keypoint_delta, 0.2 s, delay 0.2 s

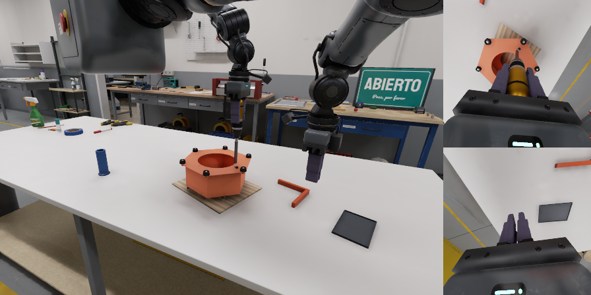R 235 251 513, 0 100 0, 58 0 81, 9. L 58 162 758, 0 100 0, -43 0 -90, 35. Base. Camera 1221, 1 33 94, 100 -2 0

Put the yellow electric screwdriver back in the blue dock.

R500500501498500496503500503 L473451557515501531485501467 B500500500
